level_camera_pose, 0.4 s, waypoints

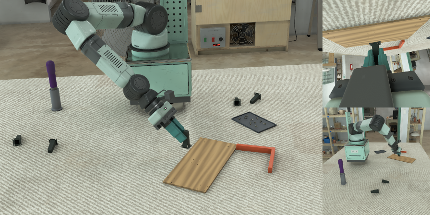R 39 751 1376, 66 69 -30, 40 2 92, 15. Camera 840, -2 42 91, 100 4 0
R510688594566569470540502592015

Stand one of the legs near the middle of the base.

R514695592570564468542499591000
